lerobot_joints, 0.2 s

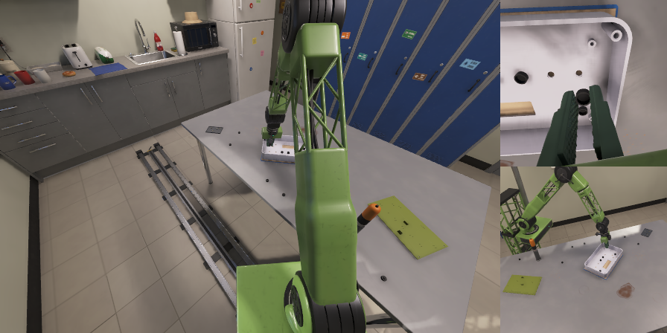R joints -1 42 111 0 17 -1, 850 10 64, 18 1 -98, -1 100 0, 15. Torso joints 583. Base. Head -4 46. Camera 20 189 745, 69 -5 -72, -7 -100 0
{"j1.pos": -0.7, "j2.pos": 41.5, "j3.pos": 111.1, "j4.pos": 0.3, "j5.pos": 16.7, "j6.pos": -0.8, "grip.pos": 15, "t1.pos": 582.5, "forward.pos": 0.0, "left.pos": 0.0, "turn_left.pos": 0.0, "pan.pos": -4.0, "tilt.pos": 46.0}

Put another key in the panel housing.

{"j1.pos": -0.4, "j2.pos": 43.5, "j3.pos": 111.6, "j4.pos": 0.6, "j5.pos": 13.4, "j6.pos": -1.1, "grip.pos": 7, "t1.pos": 582.6, "forward.pos": 0.1, "left.pos": 0.0, "turn_left.pos": 0.0, "pan.pos": -4.0, "tilt.pos": 46.0}
